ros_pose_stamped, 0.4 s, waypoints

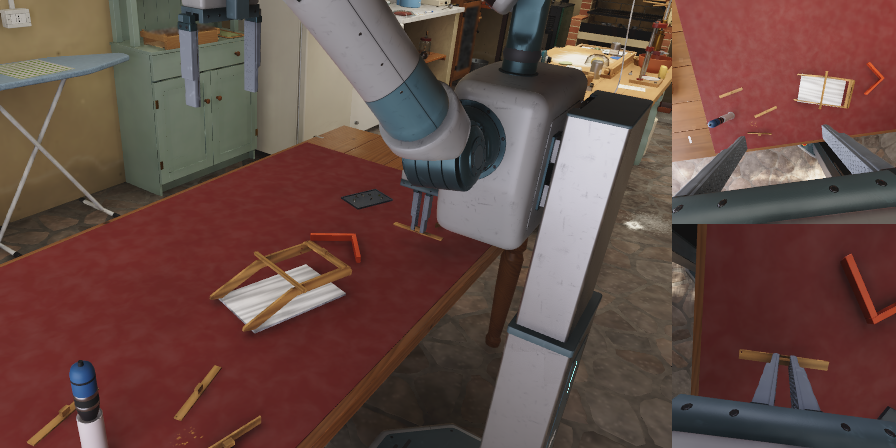R 345 -337 824, 0 0 -100, 100 2 0, 17. L 438 346 1323, 0 1 -100, 0 -100 -1, 128. Camera -262 1065 1594, 48 -75 -46, -82 -56 6
right_pose: {position: {x: 0.3453, y: -0.3365, z: 0.8237}, orientation: {x: 0.700, y: 0.714, z: 0.001, w: 0.002}}
right_gripper: {position: 0.0169}
left_pose: {position: {x: 0.4376, y: 0.3462, z: 1.3231}, orientation: {x: -1.000, y: 0.000, z: 0.000, w: 0.003}}
left_gripper: {position: 0.1280}

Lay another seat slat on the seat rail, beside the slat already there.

right_pose: {position: {x: 0.3694, y: -0.2603, z: 0.8451}, orientation: {x: 0.448, y: 0.894, z: 0.001, w: 0.001}}
right_gripper: {position: 0.0112}
left_pose: {position: {x: 0.4388, y: 0.3466, z: 1.3225}, orientation: {x: -1.000, y: 0.000, z: 0.000, w: 0.002}}
